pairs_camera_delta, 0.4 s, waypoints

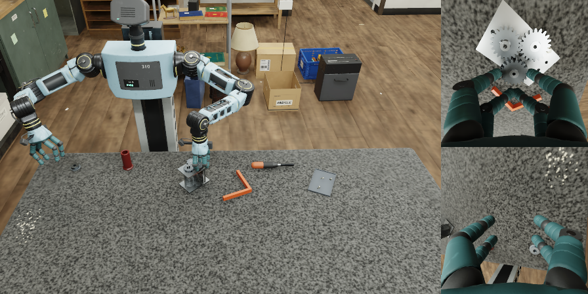R -668 42 1435, 29 86 41, -94 18 29, 59, tips 19 -38 131, 19 38 131, -19 38 131, -19 -38 131. L -75 74 1525, 6 78 63, 17 -62 76, 36, tips 19 25 130, 19 -27 131, -19 -6 130, -19 4 130. Base. Camera 1146, 0 -77 -63

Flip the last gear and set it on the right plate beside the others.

R: position x=+0 y=+0 z=+0 rotation rx=-0.1 ry=-0.2 rz=-0.3 thumb thumb_x=+0 thumb_y=+0 thumb_z=+0 index index_x=+0 index_y=+0 index_z=+0 middle middle_x=+0 middle_y=+1 middle_z=+0 ring ring_x=+0 ring_y=+0 ring_z=+0 | L: position x=+0 y=-2 z=-1 rotation rx=-0.2 ry=+0.4 rz=-0.4 grip=-14 thumb thumb_x=-1 thumb_y=-24 thumb_z=-9 index index_x=+5 index_y=+39 index_z=-19 middle middle_x=+0 middle_y=+33 middle_z=-24 ring ring_x=+0 ring_y=-34 ring_z=-26 | base forward=+0 left=+0 turn_left=+0.0
